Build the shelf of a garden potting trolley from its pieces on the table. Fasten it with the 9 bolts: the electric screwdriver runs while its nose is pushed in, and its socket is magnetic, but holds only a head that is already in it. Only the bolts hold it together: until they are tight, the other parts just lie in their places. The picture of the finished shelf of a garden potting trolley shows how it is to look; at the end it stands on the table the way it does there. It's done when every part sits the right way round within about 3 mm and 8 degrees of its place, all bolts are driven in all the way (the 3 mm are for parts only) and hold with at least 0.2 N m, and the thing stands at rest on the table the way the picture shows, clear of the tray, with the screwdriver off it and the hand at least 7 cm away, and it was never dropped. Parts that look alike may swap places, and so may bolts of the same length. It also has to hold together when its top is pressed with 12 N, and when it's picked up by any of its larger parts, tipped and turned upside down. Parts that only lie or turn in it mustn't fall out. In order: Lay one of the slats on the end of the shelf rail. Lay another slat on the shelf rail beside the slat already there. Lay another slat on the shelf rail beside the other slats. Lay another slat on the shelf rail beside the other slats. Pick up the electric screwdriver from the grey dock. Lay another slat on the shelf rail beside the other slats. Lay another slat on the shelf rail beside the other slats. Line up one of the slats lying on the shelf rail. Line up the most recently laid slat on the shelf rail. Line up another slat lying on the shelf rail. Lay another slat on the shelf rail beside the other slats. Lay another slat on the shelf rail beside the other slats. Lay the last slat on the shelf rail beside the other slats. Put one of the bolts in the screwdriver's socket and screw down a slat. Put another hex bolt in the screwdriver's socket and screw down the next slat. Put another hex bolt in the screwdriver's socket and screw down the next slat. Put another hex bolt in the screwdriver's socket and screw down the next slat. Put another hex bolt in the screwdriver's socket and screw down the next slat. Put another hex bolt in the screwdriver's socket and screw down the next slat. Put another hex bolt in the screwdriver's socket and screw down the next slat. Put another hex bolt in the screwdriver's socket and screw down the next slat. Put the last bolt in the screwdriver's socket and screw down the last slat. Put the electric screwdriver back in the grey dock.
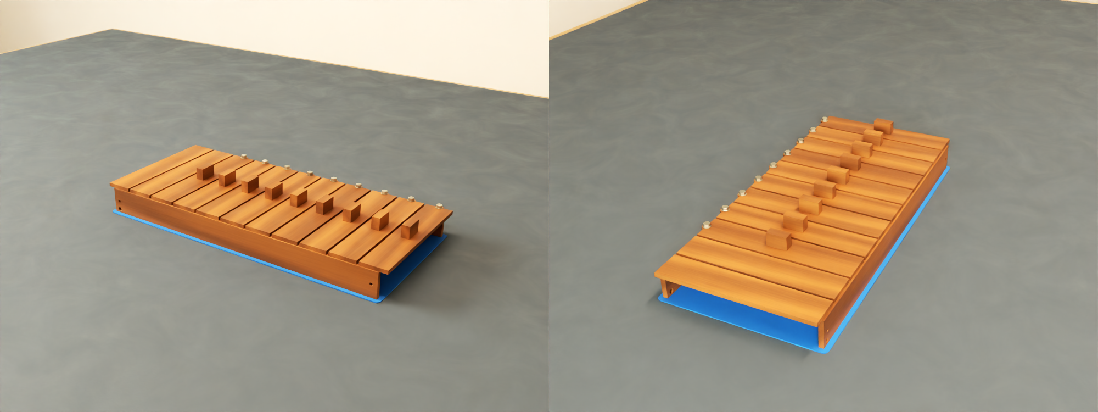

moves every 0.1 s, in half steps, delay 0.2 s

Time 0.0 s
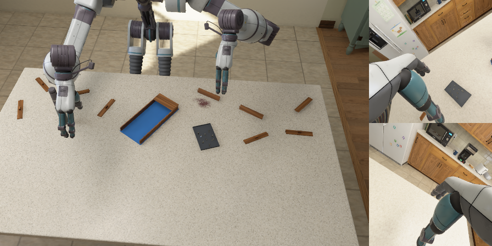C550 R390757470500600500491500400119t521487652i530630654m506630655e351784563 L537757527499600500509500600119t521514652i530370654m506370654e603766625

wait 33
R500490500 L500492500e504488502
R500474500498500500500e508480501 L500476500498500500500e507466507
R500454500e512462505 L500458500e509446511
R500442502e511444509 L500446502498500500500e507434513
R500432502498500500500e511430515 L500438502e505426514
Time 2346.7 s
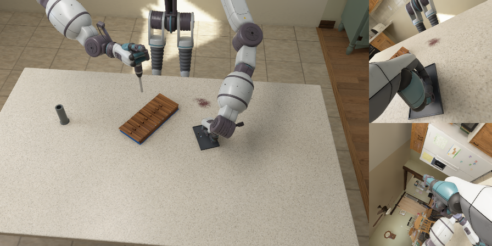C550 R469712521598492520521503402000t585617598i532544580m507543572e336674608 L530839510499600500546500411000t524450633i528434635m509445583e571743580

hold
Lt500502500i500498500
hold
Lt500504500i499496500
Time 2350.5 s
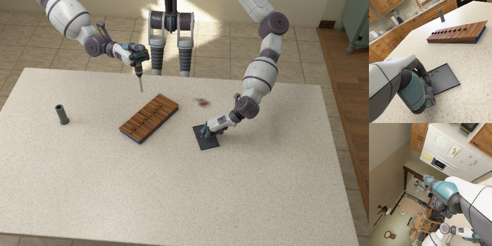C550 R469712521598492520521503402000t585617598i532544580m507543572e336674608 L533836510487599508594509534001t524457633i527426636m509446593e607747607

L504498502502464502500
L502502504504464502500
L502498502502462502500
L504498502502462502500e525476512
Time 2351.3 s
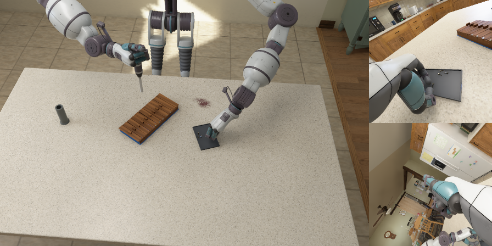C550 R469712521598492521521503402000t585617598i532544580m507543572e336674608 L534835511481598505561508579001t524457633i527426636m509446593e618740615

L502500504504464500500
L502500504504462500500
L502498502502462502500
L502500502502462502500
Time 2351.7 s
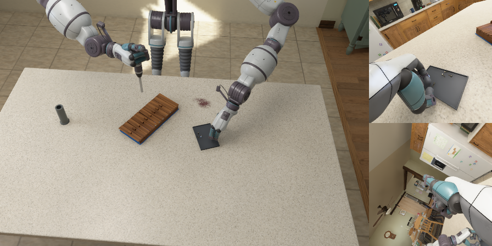C550 R469712521598492521521503402000t585617598i532544580m507543572e336674608 L534835511479598503538505592001t524457633i527426636m509446593e620740618

L504500502504462500500
L502498502504464500500
L502500502504466500500
L500500502504468500500
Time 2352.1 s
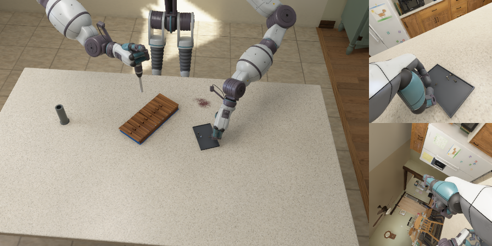C550 R469712521598492520521503402000t585617598i532544580m507543572e336674608 L535835511478597500510502599001t524457633i527426636m509446593e619747623

L502500502502474500500
L502500502502484500500
L500502500500492498500
hold
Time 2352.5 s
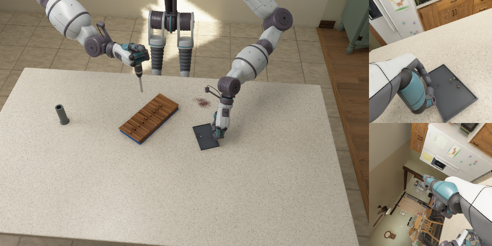C550 R469712521598492521521503402000t585617598i532544580m507543572e336674608 L536835512477597498489500599001t524457633i527426636m509446593e617753626

hold
hold
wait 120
L496502498
L492506497500498500500
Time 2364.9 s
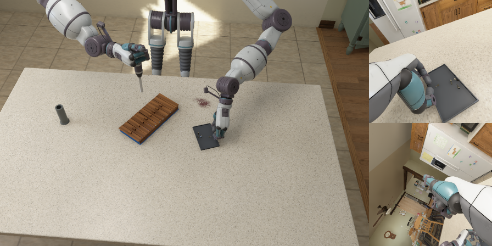C550 R469712521598492520521503402000t585617598i532544580m507543572e336674608 L536835511478598497487500599001t524457633i527426636m509446593e616754626

L488508495500496500500
L484510495500496502500
L486510495
L490510497500498500500
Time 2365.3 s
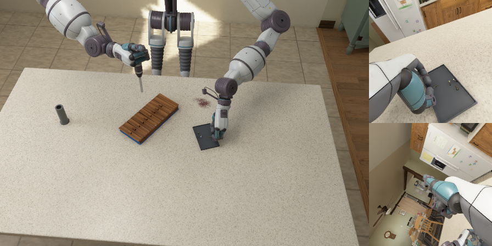C550 R469712521598492520521503402000t585617598i532544580m507543572e336674608 L534836510478597497485500599001t524457633i527426636m509446593e614756626

L496508498
L500510500
L500510500
L498508502
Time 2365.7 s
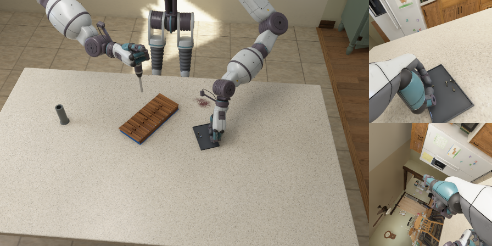C550 R469712521598492520521503402000t585617598i532544580m507543572e336674608 L532839510478597497484500599001t524457633i527426636m509446593e612758625

hold
hold
L500502500t500501501
Le501496494
hold
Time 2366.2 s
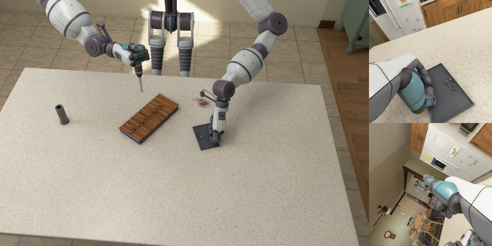C550 R469712521598492520521503402000t585617598i532544580m507543572e336674608 L532840510477597496484500599000t524456633i527426635m509446593e612759625

hold
Lt500502501
Li499500500
hold
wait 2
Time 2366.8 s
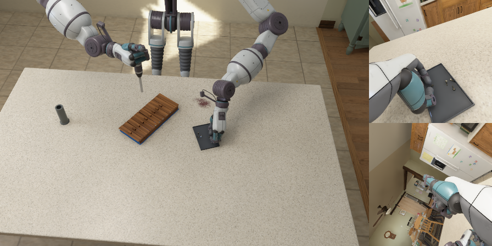C550 R469712521598492520521503402000t585617598i532544580m507543572e336674608 L532840510478597496484500599001t524457633i527426635m509446593e612758625

Lt500502502
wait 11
Lt500503502
hold
hold
hold
hold
hold
Lt500503501
hold
L498504502
Lt500497501i501504500
L496502502t500496500i501505500
Lt500496500i501505500
Lt500496500i500505500
L500496498i500504500
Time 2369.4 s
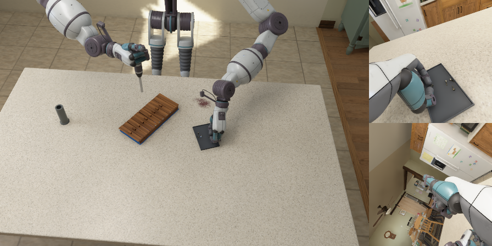C550 R469712521598492521521503402000t585617598i532544580m507543572e336674608 L532839510478597496484500599000t524455633i527429636m509446593e612758625

Lt500497500i500503500
L500504500t500496500
Lt500499499i500502499
Lt501497499i501505498m500500497
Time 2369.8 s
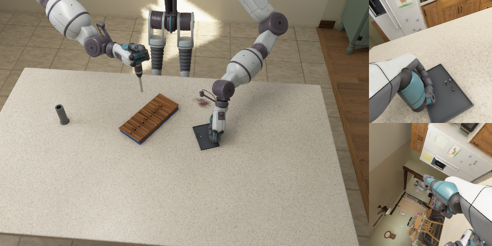C550 R469712521598492520521503402000t585617598i532544580m507543572e336674608 L531839510477597496484500599000t524452633i528434636m509446593e612758624

Lt501496498i502507497m500501496
Li501506497
Lm500500496
Lm500500496
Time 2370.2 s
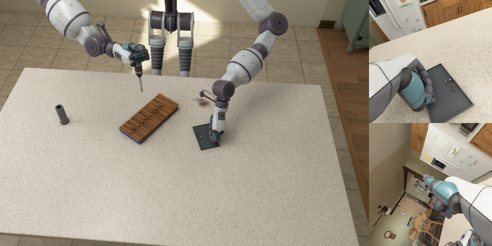C550 R469712521598492520521503402000t585617598i532544580m507543572e336674608 L531840510477597496484500599000t524451633i528435636m509446590e612758625

Lm500500496
Lm500500496
Lm500500496
Lm500500496
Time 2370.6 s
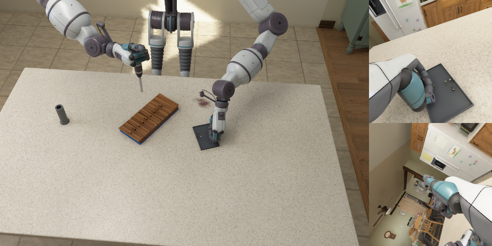C550 R469712521598492520521503402000t585617598i532544580m507543572e336674608 L531840510477597496484500599000t524451633i528435635m509446585e612758625

Lm500499497
Lm500499498
Lm500499498
Lm500499499
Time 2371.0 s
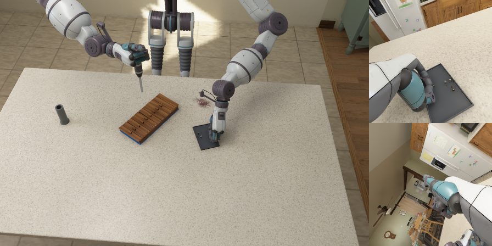C550 R469712521598492520521503402000t585617598i532544580m507543572e336674608 L531840510477597496484500599000t524451633i528435635m509446580e612758625

Lt501497498i501504498m500499499
hold
L500498500t500498499i500503499m500500501
L500490500m500501502
L504480502m500501503
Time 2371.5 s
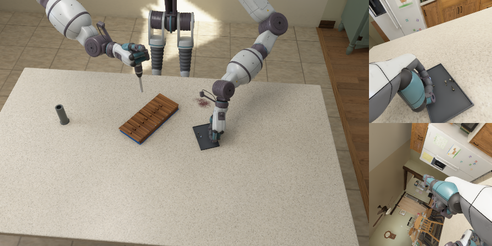C550 R469712521598492520521503402000t585617598i532544580m507543572e336674608 L531840510477597496484500599000t524451633i528435635m509444579e612758625

L506474501t500498499m500501503
L508474501m500500503
L506478501m500500503
L504488502i500502499
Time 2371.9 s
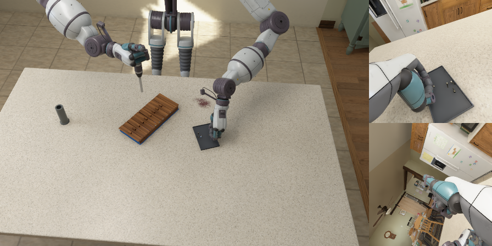C550 R469712521598492521521503402000t585617598i532544580m507543572e336674608 L532835510477597496484500599000t524452633i528435636m509446582e613757625

Lm500500502
L500500500
hold
Lm500500501
hold
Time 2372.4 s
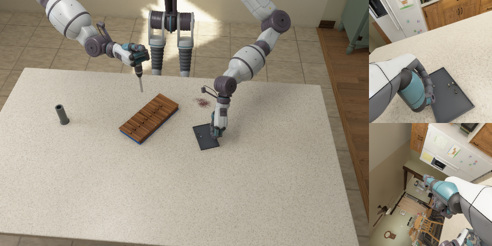C550 R469712521598492520521503402000t585617598i532544580m507543572e336674608 L533833510477597496484500599000t524452633i528435636m509445585e615755625

hold
hold
hold
hold
hold
hold
Lm500500501
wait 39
L498482500
L496458500500500502500
L488448501499500510500
L476460504498500524500e515484507
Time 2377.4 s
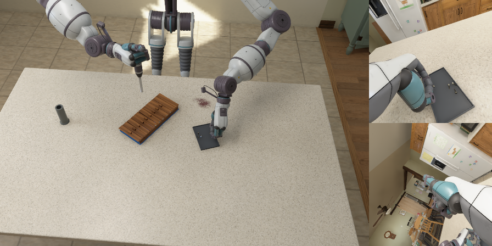C550 R469712521598492520521503402000t585617598i532544580m507543572e336674608 L533832510477597497484500599000t524452633i528435636m509446587e615755625

L464470505499500532500
L460474503499502536500
L456478506497502538500
L458478506497500538500
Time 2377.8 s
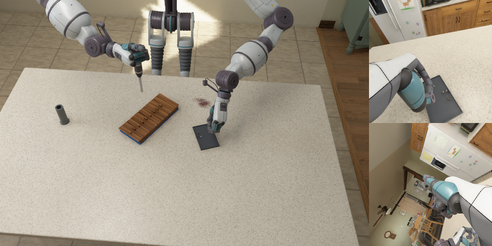C550 R469712521598492521521503402000t585617598i532544580m507543572e336674608 L527822511463593495484499599000t524452633i528435636m509446587e618752626

L458476504497500538500
L458478504497502538500
L458480506497502538500
R500500500 L458480506497500538500
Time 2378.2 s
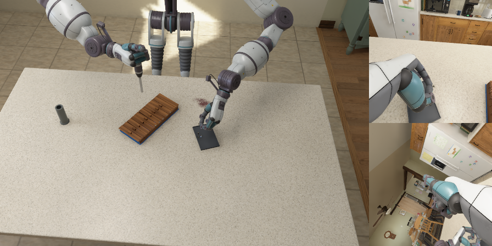C550 R469712521598492520521503402000t585617598i532544580m507543572e336674608 L517816511439579494486496599000t524452633i528435636m509446587e618754629

L456480506497500538500
L454480506497502538500
L454480504497502538500e498488480
L456480504497500538500
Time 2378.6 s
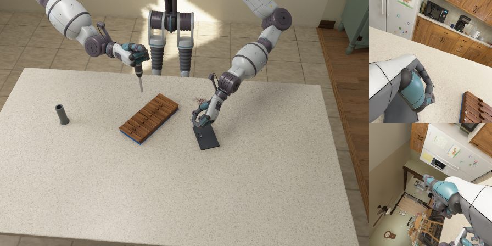C550 R469712521598492520521503402000t585617598i532544580m507543572e336674608 L506811512419559494488494599000t524452633i528435636m509446587e617756631

R504500500 L456480504497500536500e503452444
R512498499 L460482503497500534500
R524498498 L458482504497500534500
R540498497 L456482506497502536500
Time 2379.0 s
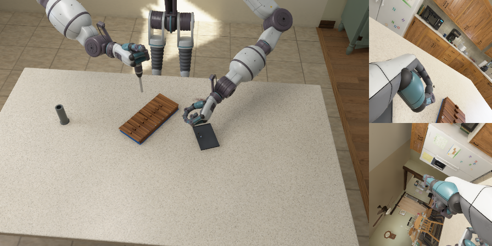C550 R469712521598492521521503402000t585617598i532544580m507543572e336674608 L496806513406534493490494599000t524452633i528435636m509446587e617751623

R556500497e524518474 L452482506497502538500
R572498496500502502500e531522467 L452482504497502538500
R576496496 L452484506499502536500
R566498494 L454484506499500534500
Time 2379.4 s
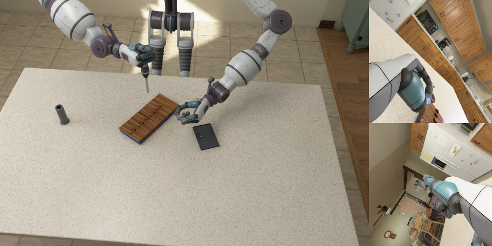C550 R477712520597492521521503402000t585617598i532544580m507543572e340677603 L486800514401508493492494600000t524452633i528435636m509446587e612748613

R550498496e526520476 L460484505498500528500
R532498499 L472490504498500520500
R516500501 L484494501499500512500
hold
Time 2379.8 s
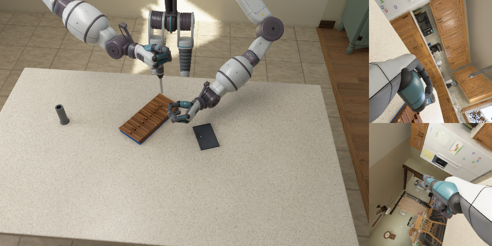C550 R492712519598492520521503402000t585617598i532544580m507543572e347682597 L477796515402483494495493600000t524452633i528435636m509446587e603755610

L498498500
R500498500
hold
hold
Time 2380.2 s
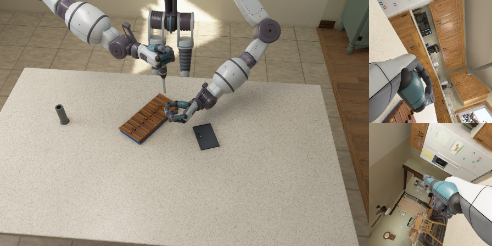C550 R494712519598492520520503402000t585617598i532544580m507543572e348683596 L475795515403478494495494600000t524452633i528435636m509446587e601756610

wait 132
R500500500
R500504500498504500500
R498510498498510500500e491536507
R496522498498518500500e489550511
R494530499496524498500e491552511
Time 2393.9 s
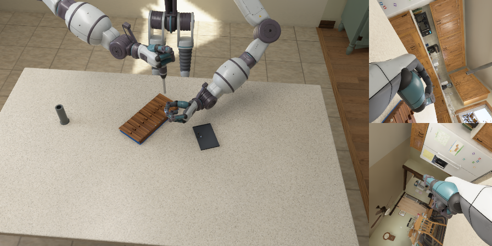C550 R494712519598492519519503402000t585617598i532544580m507543572e348685596 L475795515403478494495494600000t524452633i528435636m509446587e601756610

R494536499494530497500
R494544497494534499500
R496546496496536498500
R496544496496536498500
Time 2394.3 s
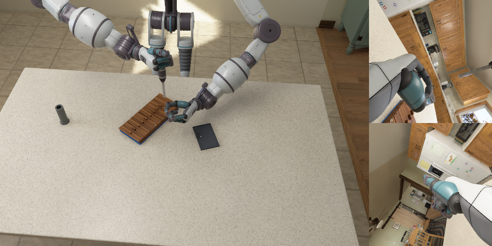C550 R493719518599490502502500400000t585617598i532544580m507543572e346695598 L475795515403478494495493600000t524452633i528435636m509446587e601756610

R496542498496528498500
R498536500496518500500
R498526500498510500500
R500516500
